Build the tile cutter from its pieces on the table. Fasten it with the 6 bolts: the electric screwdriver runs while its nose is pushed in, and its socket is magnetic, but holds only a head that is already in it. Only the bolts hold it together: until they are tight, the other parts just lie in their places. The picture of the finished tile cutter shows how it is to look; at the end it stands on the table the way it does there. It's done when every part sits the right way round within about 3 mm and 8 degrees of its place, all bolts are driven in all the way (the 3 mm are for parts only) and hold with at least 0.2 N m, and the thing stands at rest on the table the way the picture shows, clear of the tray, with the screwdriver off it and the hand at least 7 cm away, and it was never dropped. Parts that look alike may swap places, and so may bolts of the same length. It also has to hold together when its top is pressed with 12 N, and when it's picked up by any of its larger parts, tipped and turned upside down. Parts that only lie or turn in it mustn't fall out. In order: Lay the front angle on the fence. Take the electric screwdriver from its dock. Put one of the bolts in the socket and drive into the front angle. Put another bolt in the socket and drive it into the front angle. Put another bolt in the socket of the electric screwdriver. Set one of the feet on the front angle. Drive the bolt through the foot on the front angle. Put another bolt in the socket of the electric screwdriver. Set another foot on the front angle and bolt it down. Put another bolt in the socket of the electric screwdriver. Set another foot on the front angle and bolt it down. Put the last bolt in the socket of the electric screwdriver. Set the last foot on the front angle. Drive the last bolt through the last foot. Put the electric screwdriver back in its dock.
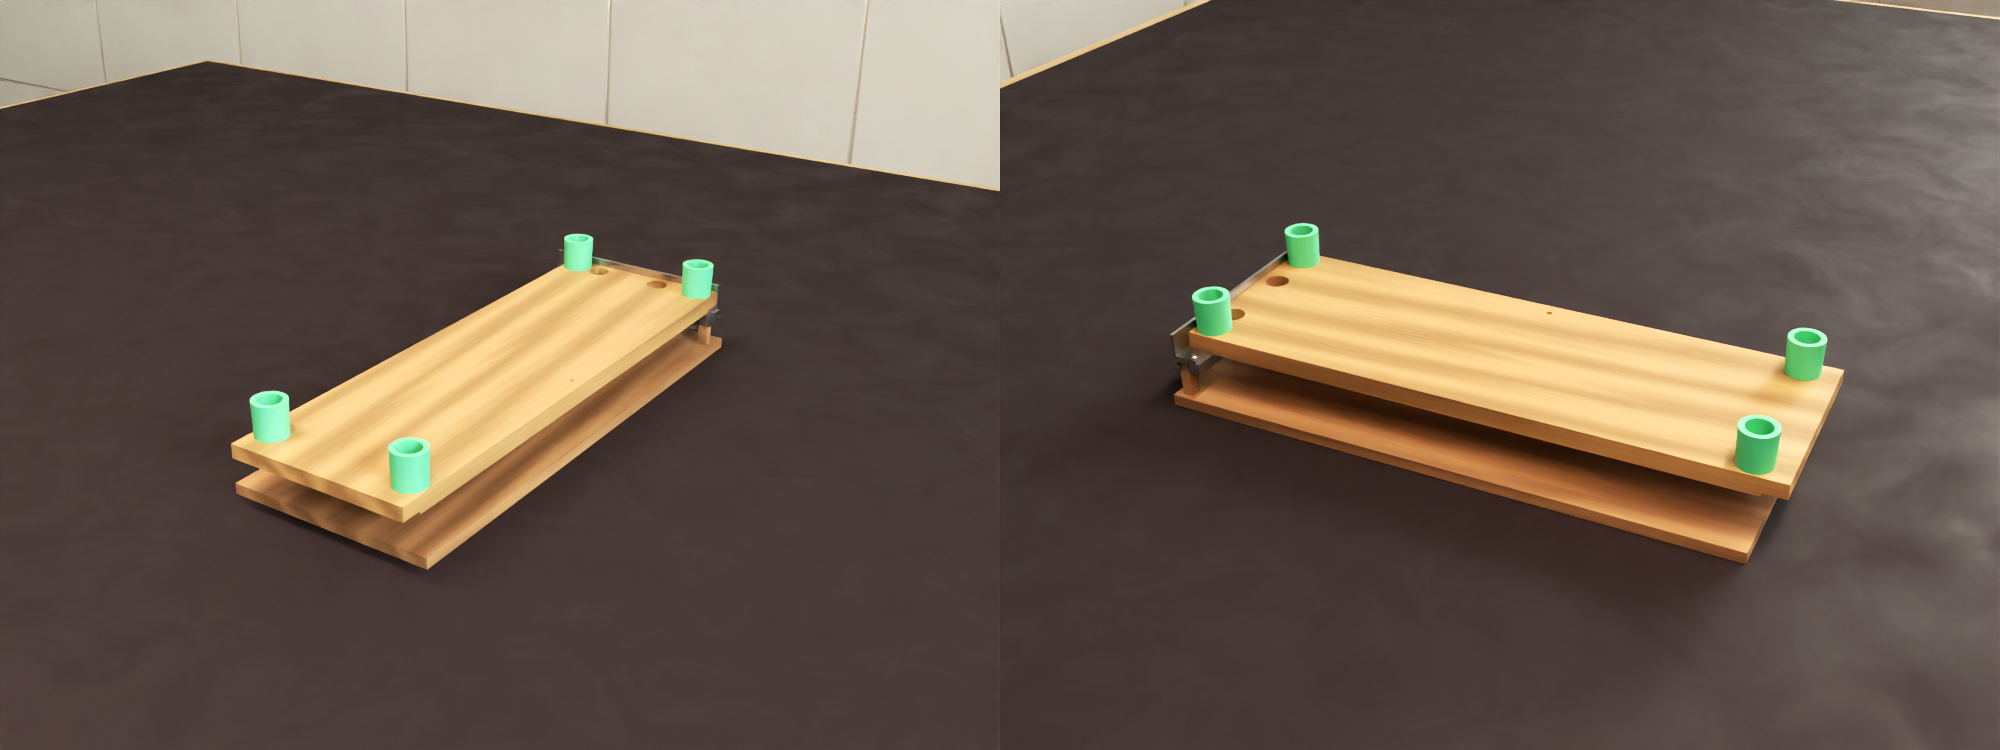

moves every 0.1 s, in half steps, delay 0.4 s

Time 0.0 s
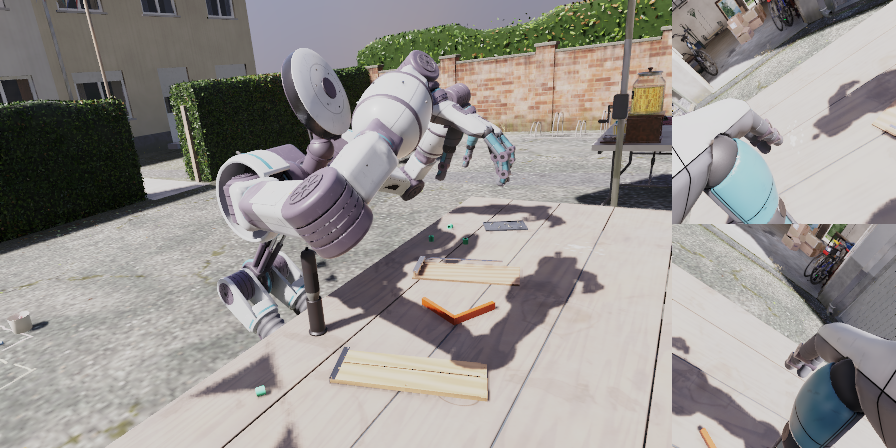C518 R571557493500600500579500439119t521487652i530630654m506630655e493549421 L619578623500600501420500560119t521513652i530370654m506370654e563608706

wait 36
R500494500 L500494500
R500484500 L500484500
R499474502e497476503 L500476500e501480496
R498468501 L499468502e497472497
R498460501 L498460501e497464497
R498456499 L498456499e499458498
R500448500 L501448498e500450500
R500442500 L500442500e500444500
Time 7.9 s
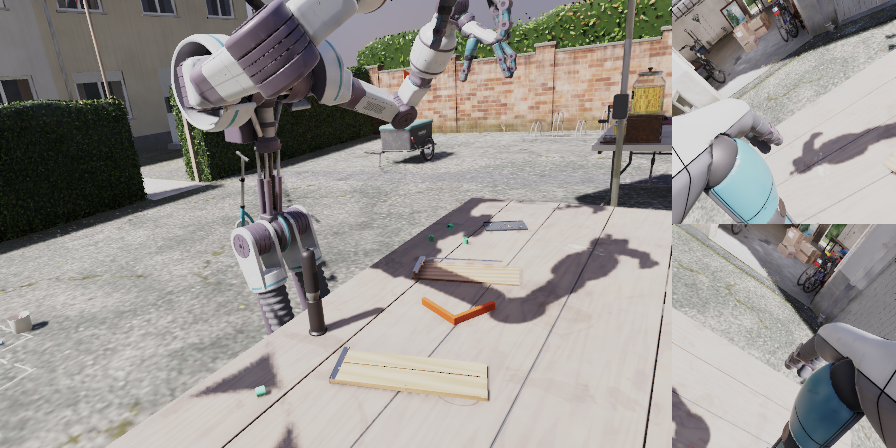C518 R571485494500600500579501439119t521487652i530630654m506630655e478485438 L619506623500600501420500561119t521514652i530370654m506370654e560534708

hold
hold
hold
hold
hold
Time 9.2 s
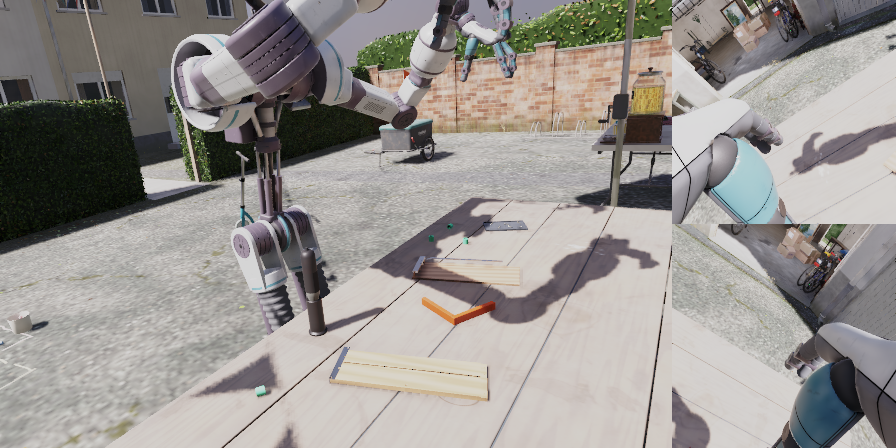C518 R571485493500600500579501439119t521487652i530630654m506630655e478485438 L619506623500600501420500561119t521514652i530370654m506370654e560534708

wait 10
L496504493500502500500e498494508
L491512479500508500500e491482516
L482524458500514500500e491484516
L473530439498522499500
L466548426500526500500
L463550422500528500500
L464548420498530501500
L462550419498530501500
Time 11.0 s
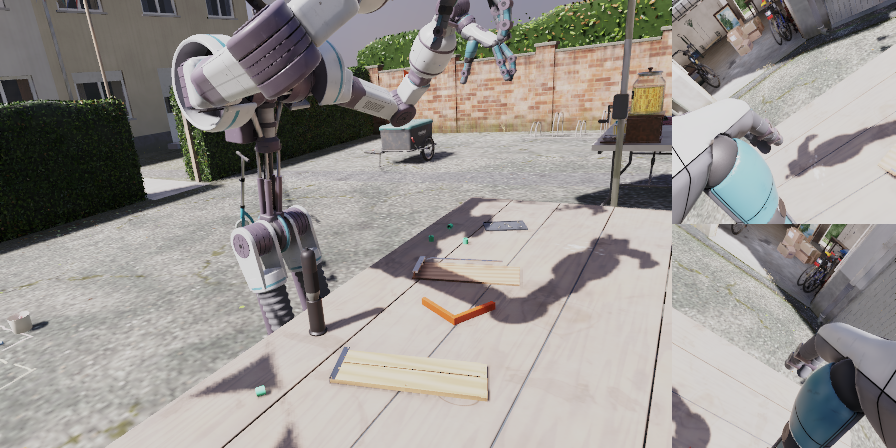C518 R571484494500600500579500439119t521487652i530630654m506630655e478484438 L618509619501600501424500565119t521514652i530370654m506370654e559531710

L462550417498530499500
L463550415498530499500
L462550413498532501500
L462546413496532501500e533512463
L464546413496530501500
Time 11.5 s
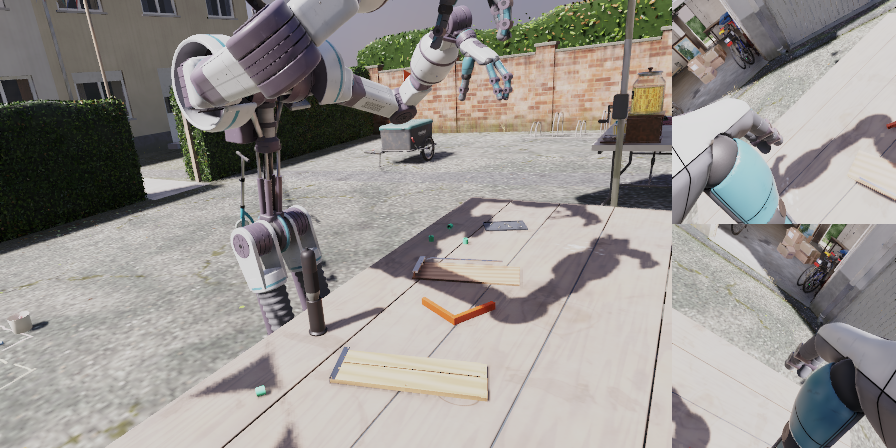C518 R571485493500600500579501439119t521487652i530630654m506630655e479485438 L608522598501600502443499582119t521514652i530370654m506370654e561529709

L465550414498530501500
L463546415498530501500e530570421
L459546416498528501500
L454546417498526499500
L453546421498526499500
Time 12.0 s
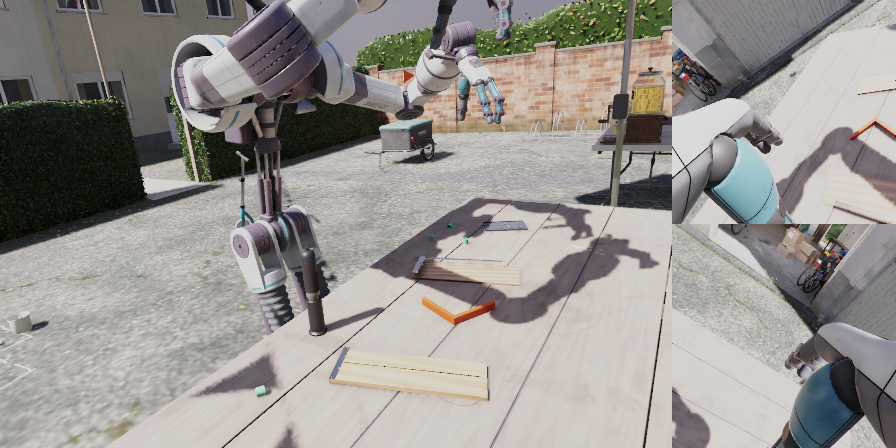C518 R571485493499600500579501439119t521487652i530630654m506630655e479485437 L597535576501600502468499595119t521514652i530370654m506370654e569528701

L453544421498524499500
L454546419498522499500
L450548418500520500500
L449546420500518500500
L446544423498516499500
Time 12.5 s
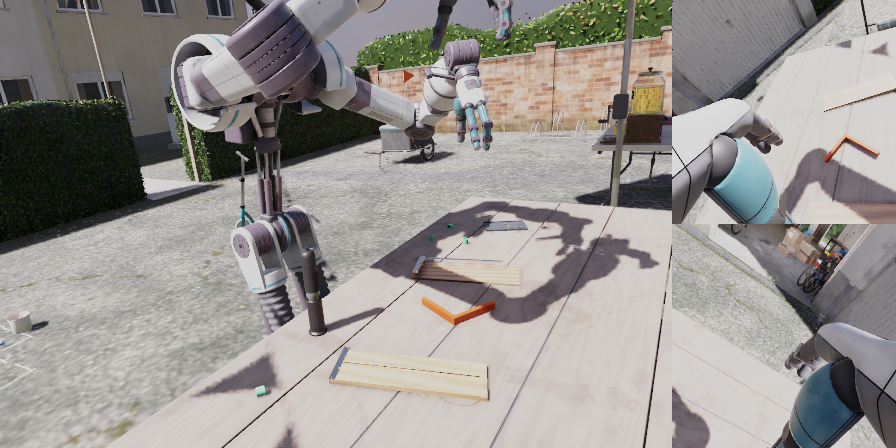C518 R571485493499600500579501439119t521487652i530630654m506630655e478485438 L586548554501600501494499600119t521514652i530370654m506370654e576545679

L446544425498516499500
L443544426498514499500e491546427
L443544428498512499500
L442546430498510499500
L442544430498510499500
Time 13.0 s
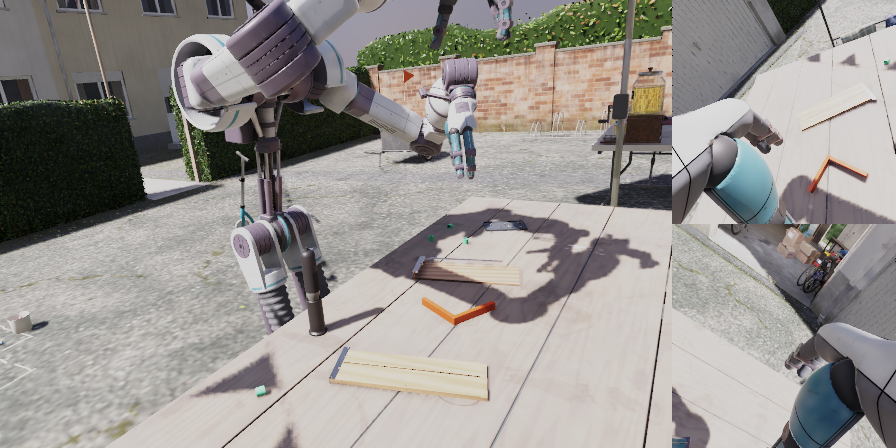C518 R571485493500600500579501439119t521487652i530630654m506630655e478485438 L573560532501600501512499599119t521514652i530370654m506370654e578558658

L435546433498508499500
L433544434498506499500
L432542436
L434544438498502501500
L434546438
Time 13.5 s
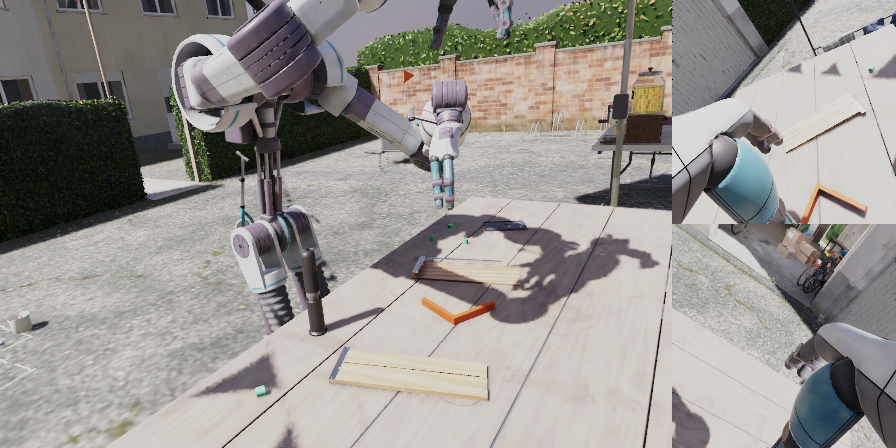C518 R571484493500600500579500439119t521487652i530630654m506630655e479485438 L557572513501600500523499597119t521514652i530370654m506370654e575568638

L432544438498502499500
L432544438
L430546437
L430548437498502499500e452532441
L432546436
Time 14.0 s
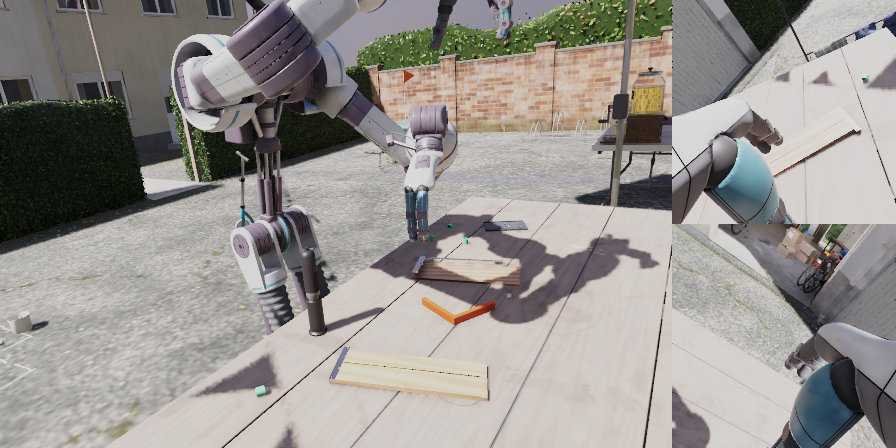C518 R571485493500600500579501439119t521487652i530630654m506630655e479485437 L539585496501600500527500596119t521514652i530370654m506370654e568577621

L433544434
L435542435
L434544436498502499500
L433546434
L434548436
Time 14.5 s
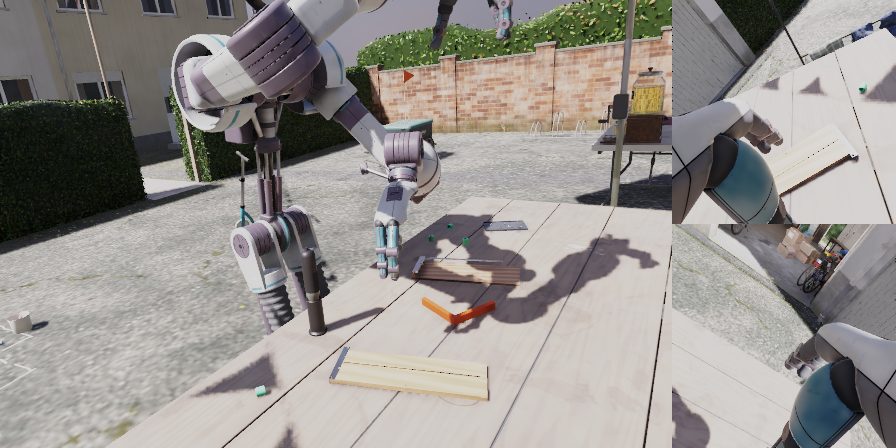C518 R571485493500600500579501439119t521487652i530630654m506630655e479485438 L521597479501600500528500596119t521514652i530370654m506370654e557585605

L439550442498502501500
L451554453
L467560468
L482558483
L493546494
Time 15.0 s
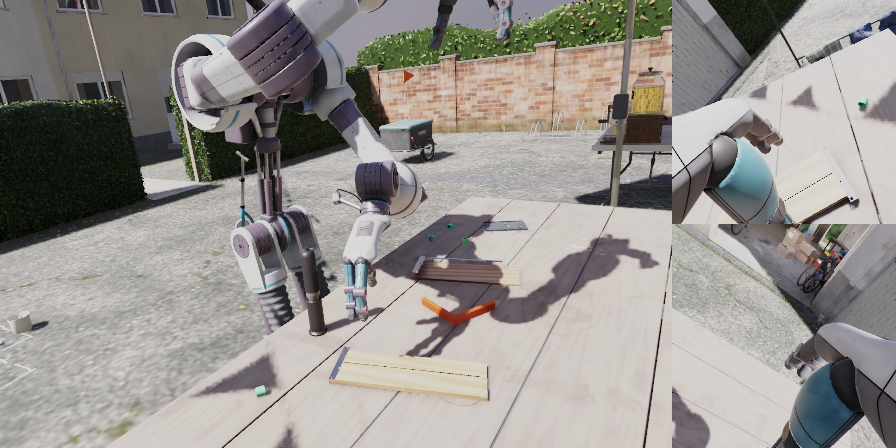C518 R571485493500600500579501439119t521487652i530630654m506630655e479485438 L502609461501600500529500596119t521514652i530370654m506370654e544589589

L500528500
L502514501
hold
hold
hold
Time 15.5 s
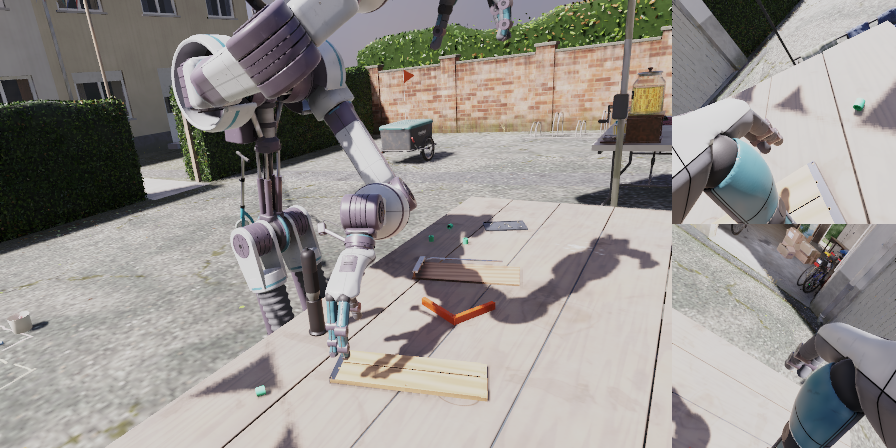C518 R571485493500600500579501439119t521487652i530630654m506630655e479485437 L494623453501600499530501595119t521514652i530370654m506370654e535592584

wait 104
L500502500
L500514500
L501528498
L501540496500498500500
L504546495t500499500i500501500m500501500
L504548495500498500500t500497501i500502501
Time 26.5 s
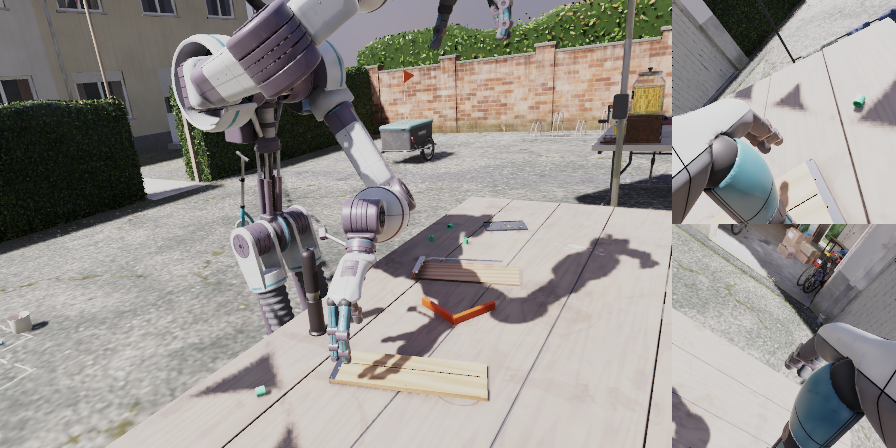C518 R571485493500600500579501439119t521487652i530630654m506630655e479485437 L494625453501600499530501595119t521514652i530370654m506370654e535593585

L504544495t500490503i500506502m500504501
L501536496t500482504i500512503m500509500
L500526500t500483504i500512503
L499516502t500488502m500506500
Lt500509498i500493498m500497500
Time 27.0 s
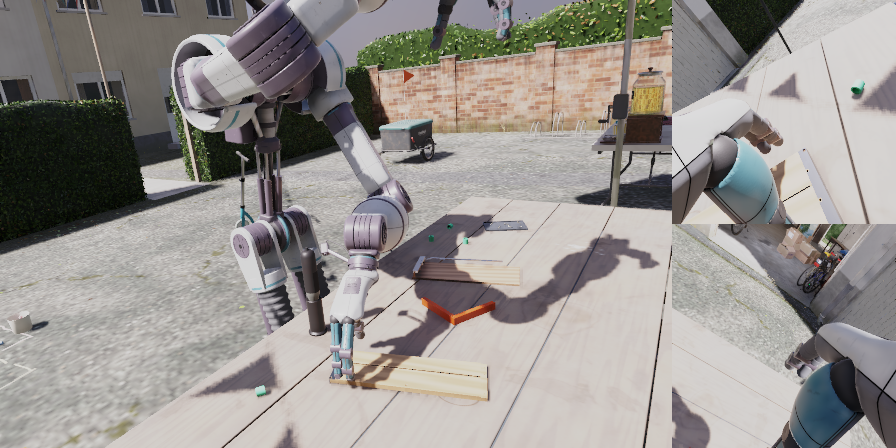C518 R571485493500600500579501439119t521487652i530630654m506630655e479485437 L495636452501600499529501596119t521512652i530372654m506370654e533594586

Lt500511497i500493498
Lt500513497i500492498
Lt500505499i500498499
Lt500499500i500501500
L500502500
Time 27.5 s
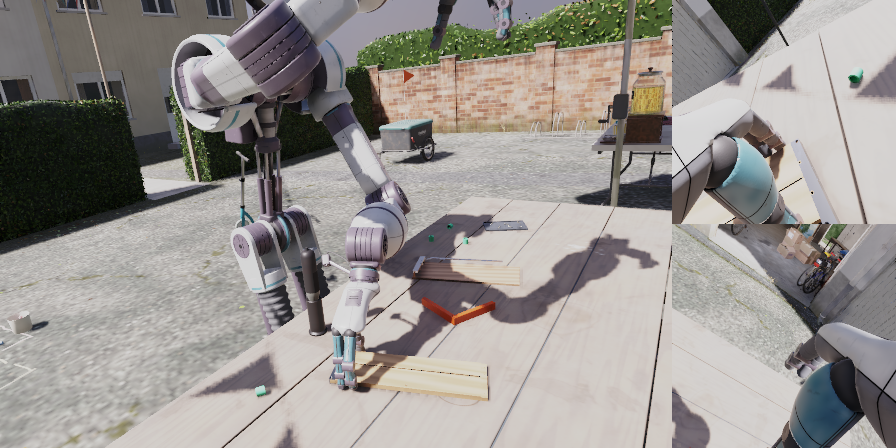C518 R571485494500600500579500439119t521487652i530630654m506630655e479485438 L495641452501600499529501596101t521501655i530380656m506379655e531595587

L501506498
L501508498
L500500500m500499500
hold
Lm500499500
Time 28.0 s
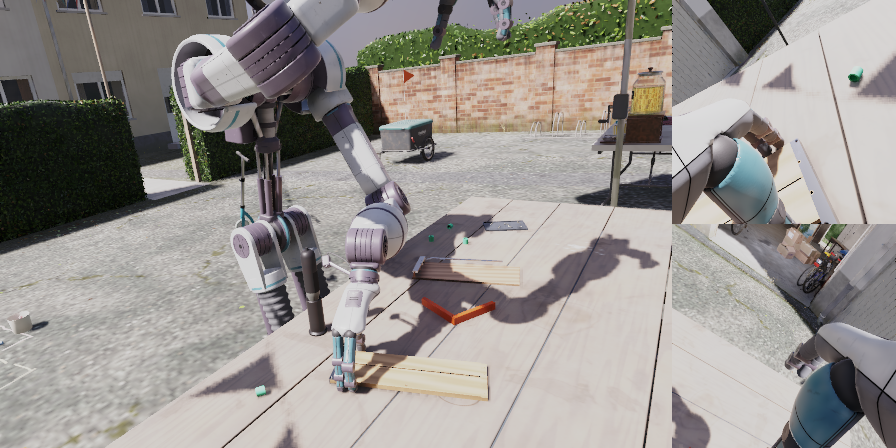C518 R571485493500600500579500439119t521487652i530630654m506630655e479485437 L495642452501600499529501596114t521510653i530375655m506375655e531595587

hold
hold
hold
Lt500499500i500501500
Lt500495500i500504500m500504500
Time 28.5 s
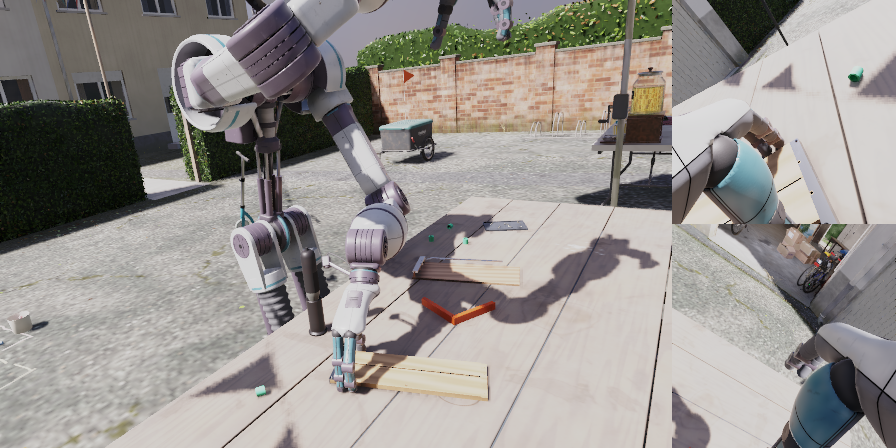C518 R571485493500600500579501439119t521487652i530630654m506630655e479485437 L495642452501600499529501596114t521509653i530375655m506375654e531595587

Lt500492500i500507500m500507500
Lt500489500i500510500m500511500
Lt500489500i500510500m500512500
L502502501t500498500i500501500m499500500
Lt500485501i500507501m500502500
Lt501472501i500515502m500506500
Lt501463500i499522501m500510500
